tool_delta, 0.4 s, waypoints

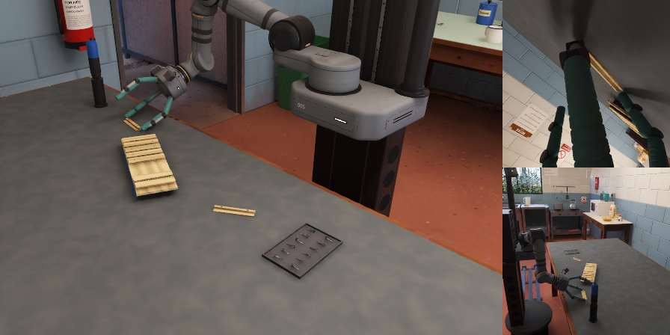R -375 572 1346, -72 42 -55, 34 91 26, 120. Base. Camera 612, 1 49 87, 100 -1 0

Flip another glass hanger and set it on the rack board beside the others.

R501500501500500500489
